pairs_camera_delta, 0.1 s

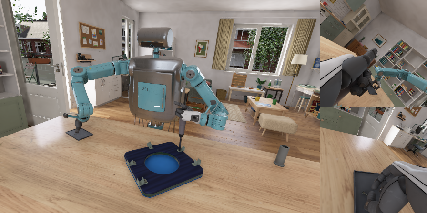R -513 157 967, -32 92 23, -36 -34 87, 0, tips 18 36 107, 19 58 108, 6 43 74. L 75 12 808, -66 -30 68, 74 -11 67, 0, tips 64 -95 80, 22 -33 64, 5 -31 63. Base. Camera 497, 7 -95 -30

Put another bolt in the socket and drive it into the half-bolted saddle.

R: position x=+0 y=+0 z=+0 thumb thumb_x=+0 thumb_y=+0 thumb_z=+0 middle middle_x=+0 middle_y=+0 middle_z=+0 | L: position x=+0 y=+4 z=+1 rotation rx=+1.1 ry=+0.1 rz=+0.4 thumb thumb_x=-1 thumb_y=+0 thumb_z=+0 index index_x=-1 index_y=-2 index_z=-2 middle middle_x=+0 middle_y=-4 middle_z=-5 | base forward=+0 left=+0 turn_left=+0.0
